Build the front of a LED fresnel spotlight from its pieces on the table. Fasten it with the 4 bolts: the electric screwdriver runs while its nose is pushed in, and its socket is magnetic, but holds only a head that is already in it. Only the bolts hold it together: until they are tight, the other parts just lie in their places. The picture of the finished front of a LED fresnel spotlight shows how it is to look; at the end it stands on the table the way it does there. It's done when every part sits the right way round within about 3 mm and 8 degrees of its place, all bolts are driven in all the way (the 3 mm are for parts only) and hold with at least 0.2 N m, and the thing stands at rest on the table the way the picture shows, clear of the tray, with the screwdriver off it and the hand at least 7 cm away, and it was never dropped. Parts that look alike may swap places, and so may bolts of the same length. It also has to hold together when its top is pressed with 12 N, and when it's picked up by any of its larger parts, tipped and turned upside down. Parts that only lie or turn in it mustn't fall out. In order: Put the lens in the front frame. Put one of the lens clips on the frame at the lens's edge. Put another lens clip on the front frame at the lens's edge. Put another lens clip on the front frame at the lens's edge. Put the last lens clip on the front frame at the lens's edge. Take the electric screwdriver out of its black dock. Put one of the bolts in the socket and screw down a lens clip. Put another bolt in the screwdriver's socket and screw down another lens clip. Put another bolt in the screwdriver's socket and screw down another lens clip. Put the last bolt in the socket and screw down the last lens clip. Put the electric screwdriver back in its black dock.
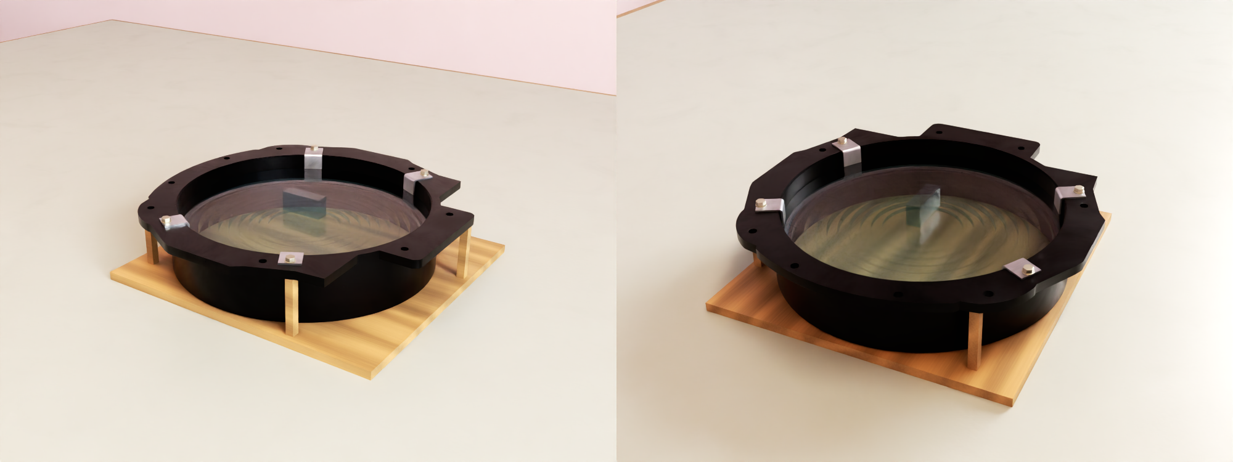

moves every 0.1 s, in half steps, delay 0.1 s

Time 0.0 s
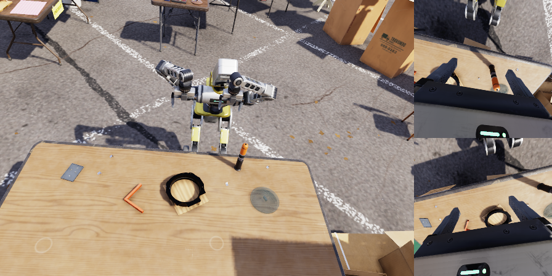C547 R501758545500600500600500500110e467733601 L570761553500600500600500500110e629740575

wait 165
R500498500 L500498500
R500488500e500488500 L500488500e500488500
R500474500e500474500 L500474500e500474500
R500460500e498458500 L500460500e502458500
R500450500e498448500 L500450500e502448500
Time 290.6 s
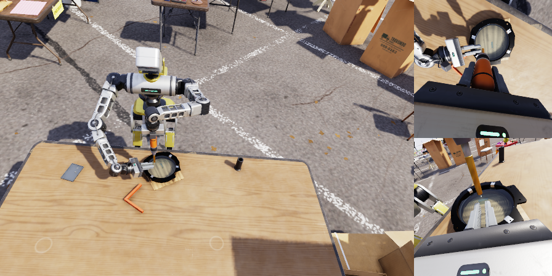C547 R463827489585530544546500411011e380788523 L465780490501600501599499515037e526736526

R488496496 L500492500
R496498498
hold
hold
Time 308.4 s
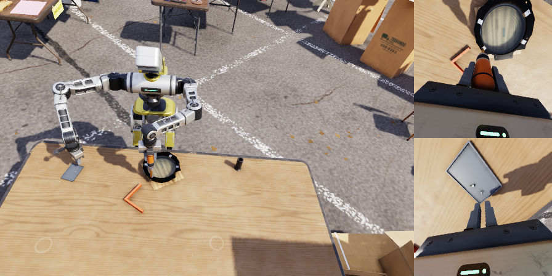C547 R354837492499600500427499569011e329756554 L463794474500600500599500514037e516743522

L500498500
L500500500
hold
hold
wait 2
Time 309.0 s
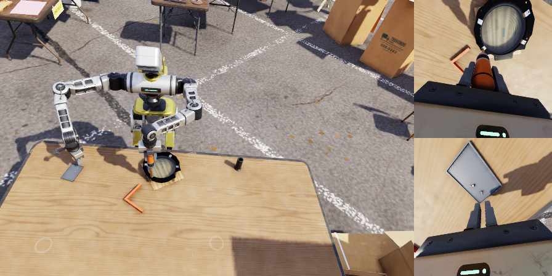C547 R354837492499600500427500569011e329756554 L463794474500600501599500515037e516743522

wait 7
L500500500
L500502500
L500504500
L500506500
L500508500
hold
L500508500
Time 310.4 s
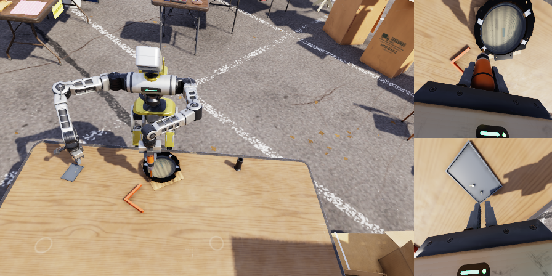C547 R354837492499600500427500569011e329756554 L463794474500600500599500515037e516743522

hold
hold
hold
hold
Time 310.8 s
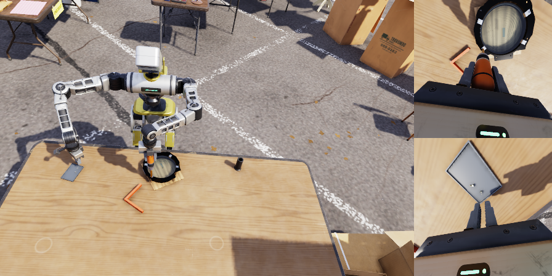C547 R354837492499600500427500569011e329756554 L463795474500600500599500515037e517743522

hold
hold
hold
hold
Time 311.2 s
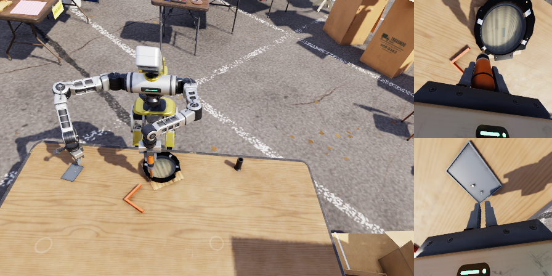C547 R354837492499600500427500569011e329756554 L463795474500600500599500515037e517743522

hold
hold
hold
hold
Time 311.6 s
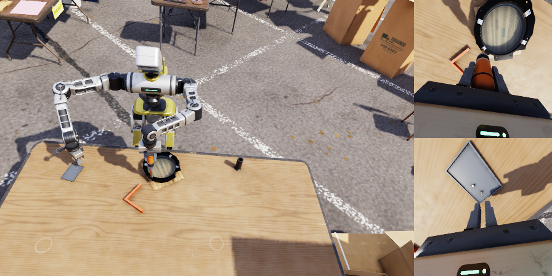C547 R354837492499600500427500569011e329756554 L463795474500600500599500515037e517744522

hold
hold
hold
hold
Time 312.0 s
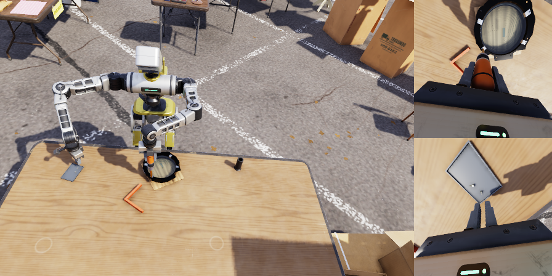C547 R354837492499600500427500569011e329756554 L463795474500600500599500515037e517744522

hold
L500506500
hold
L500508500
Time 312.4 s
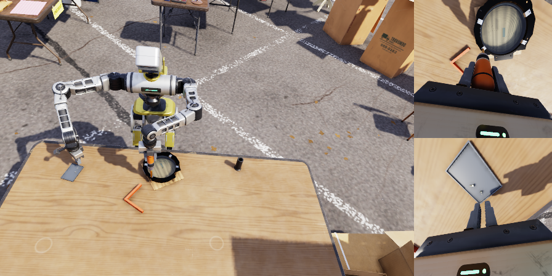C547 R354837492499600500427500569011e329756554 L463795474500600500599500515037e517744522

hold
L500508500
L500508500
hold
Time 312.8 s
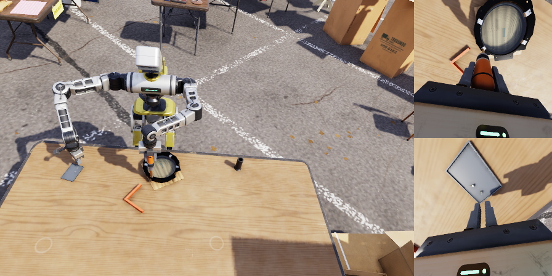C547 R354837492499600500427500569011e329756554 L463795474500600500599500515037e517744522

L500508500
hold
hold
hold
